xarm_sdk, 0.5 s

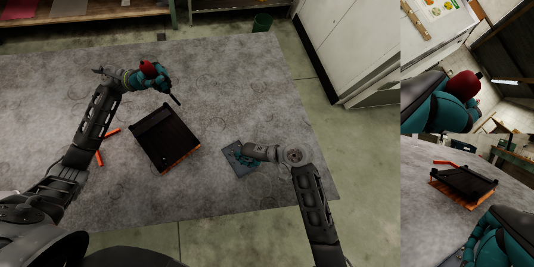R 404 -79 59, -26 11 -96, 19 98 6, 0, tips 18 41 105, 19 54 107, 7 45 63, -10 43 55. L 417 213 372, -52 -83 19, -84 46 -29, 0, tips 35 -61 104, 20 -36 71, 5 -35 70, -9 -32 64. Base. Camera 211 22 738, 33 14 -93, 40 -92 0
right.set_servo_cartesian([403.5, -79.4, 59.0, 176.6, -15.7, 170.0])
right.set_gripper_position(0)
right.move_thumb(18.0, 41.2, 105.2)
right.move_index(18.9, 54.0, 106.9)
right.move_middle(6.6, 44.8, 62.9)
right.move_ring(-10.1, 42.8, 55.5)
left.set_servo_cartesian([417.3, 212.9, 371.8, -56.8, -69.7, 116.4])
left.set_gripper_position(0)
left.move_thumb(35.3, -61.1, 104.1)
left.move_index(19.9, -35.5, 70.8)
left.move_middle(5.5, -34.5, 70.2)
left.move_ring(-8.7, -31.6, 63.9)
base.move(0.0, 0.0, 0.0)

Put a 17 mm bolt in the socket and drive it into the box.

right.set_servo_cartesian([415.6, -71.4, 72.0, 175.8, -32.7, 158.7])
right.move_thumb(18.1, 45.2, 103.1)
right.move_index(19.5, 49.2, 103.8)
right.move_middle(6.6, 44.9, 62.9)
right.move_ring(-10.1, 42.0, 56.1)
left.set_servo_cartesian([399.1, 161.0, 358.4, -60.3, -67.1, 119.7])
left.move_thumb(34.7, -63.8, 102.7)
left.move_index(21.6, -46.4, 57.6)
left.move_middle(5.4, -43.5, 57.2)
left.move_ring(-9.2, -41.5, 54.8)
base.move(-0.1, 0.0, 0.0)
